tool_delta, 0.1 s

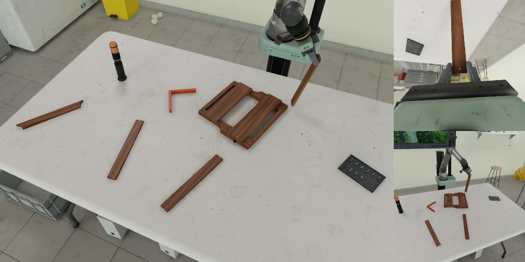R 436 805 1015, 55 83 -6, 9 1 100, 35. Base. Camera 1849, -2 77 63, 100 3 0

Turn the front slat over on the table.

R488528511507485509487 B500500500
